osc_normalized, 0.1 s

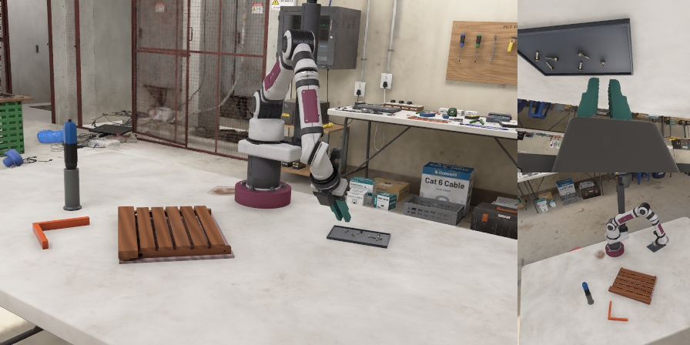R 113 317 50, -65 5 -76, -2 -100 -5, 11. Camera 1323 849 468, -81 -53 -24, -56 83 5

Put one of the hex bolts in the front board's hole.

[-0.013, 0.006, -0.031, -0.018, 0.064, -0.014, 0.73]
